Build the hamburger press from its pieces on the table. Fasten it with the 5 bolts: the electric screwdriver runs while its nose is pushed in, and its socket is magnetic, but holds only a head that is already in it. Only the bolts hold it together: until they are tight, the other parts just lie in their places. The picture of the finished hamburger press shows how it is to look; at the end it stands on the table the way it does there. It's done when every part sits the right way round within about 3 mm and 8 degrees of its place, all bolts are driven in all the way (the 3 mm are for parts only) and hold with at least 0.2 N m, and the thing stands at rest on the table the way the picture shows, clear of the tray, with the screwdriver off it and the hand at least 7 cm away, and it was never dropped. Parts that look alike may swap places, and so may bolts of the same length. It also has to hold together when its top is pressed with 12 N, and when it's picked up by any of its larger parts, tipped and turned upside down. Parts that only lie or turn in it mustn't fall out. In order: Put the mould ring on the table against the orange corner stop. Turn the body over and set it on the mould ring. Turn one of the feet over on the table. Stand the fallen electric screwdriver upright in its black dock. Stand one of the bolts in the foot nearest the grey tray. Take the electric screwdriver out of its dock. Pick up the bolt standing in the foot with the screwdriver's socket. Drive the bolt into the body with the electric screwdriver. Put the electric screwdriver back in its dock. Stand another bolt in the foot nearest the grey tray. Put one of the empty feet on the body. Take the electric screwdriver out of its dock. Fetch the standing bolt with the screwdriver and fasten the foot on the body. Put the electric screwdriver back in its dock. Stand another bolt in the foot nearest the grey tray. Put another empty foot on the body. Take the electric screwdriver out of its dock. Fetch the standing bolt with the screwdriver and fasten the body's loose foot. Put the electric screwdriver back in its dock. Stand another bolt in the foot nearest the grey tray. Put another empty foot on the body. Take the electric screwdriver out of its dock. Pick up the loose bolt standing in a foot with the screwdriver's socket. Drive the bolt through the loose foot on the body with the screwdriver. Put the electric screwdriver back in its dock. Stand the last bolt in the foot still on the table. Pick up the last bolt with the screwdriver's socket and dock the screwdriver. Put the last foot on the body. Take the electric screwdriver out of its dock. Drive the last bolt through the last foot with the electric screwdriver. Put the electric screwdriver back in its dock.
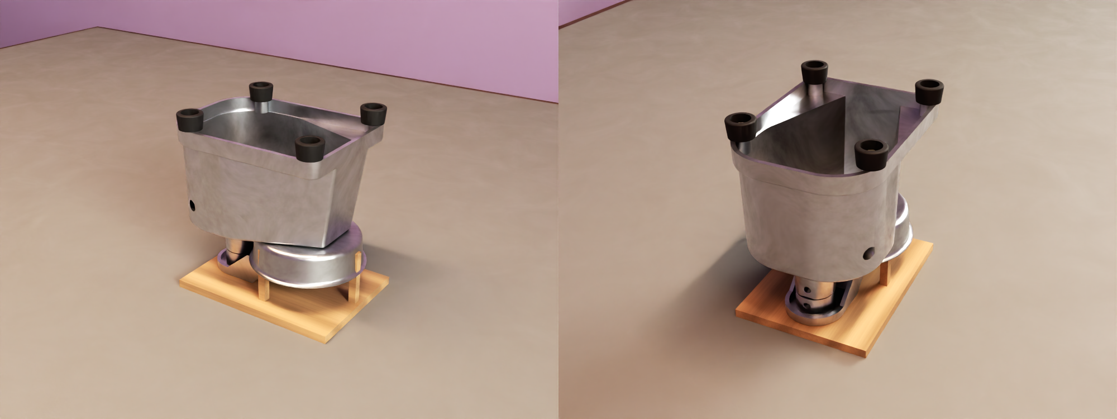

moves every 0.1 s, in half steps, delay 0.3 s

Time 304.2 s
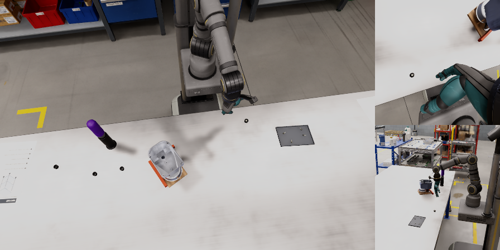C562 R543682365559564549445576466072t512497604i517580607m503582605e512605426

R403470418479524461500
R396470425476524463500
R390468432473522467500
R384466437470524471500e446516493
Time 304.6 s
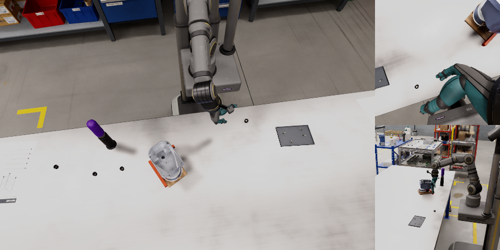C562 R532677351578550537460586468072t512497604i517580607m503582605e505607420

R380464442468522474500
R376466447467524477500
R370466457465522482500
R365466464465522485500
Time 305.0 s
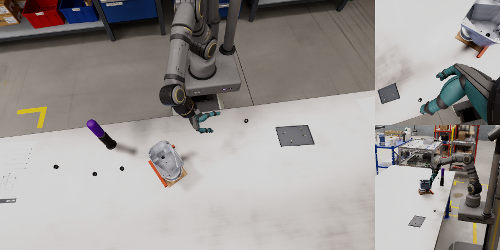C562 R516672340590539520471587460072t512497604i517580607m503582605e498609417

R363466474463522490500
R363468478462524493500
R364472485461524496500
R365476489462524498500
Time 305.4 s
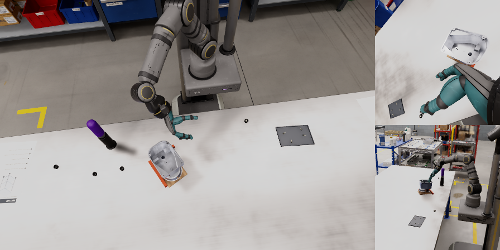C562 R495666333595532502474581447072t512497604i517580607m503582605e490612417

R362476497462524500500
R362474502463524504500
R362472506463524507500
R365474511462524509500
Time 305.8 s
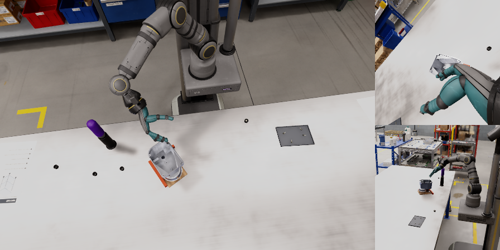C562 R473662330595528484469569435072t512497604i517580607m503582605e483615419

R366476518462526514500
R368478526463528516500
R369478532463528520500
R371480535464528522500e464518535
